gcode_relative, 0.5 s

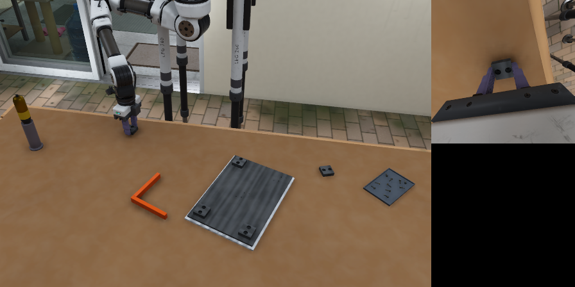R 483 -192 777, 0 0 -100, -98 22 0, 37. Base. Camera 1562 315 1671, -75 -13 -64, -18 98 1

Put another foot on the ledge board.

G91 G1 X32.8 Y57.7 Z34.4 A-0.1 B-0.1 C22.2 S0.0
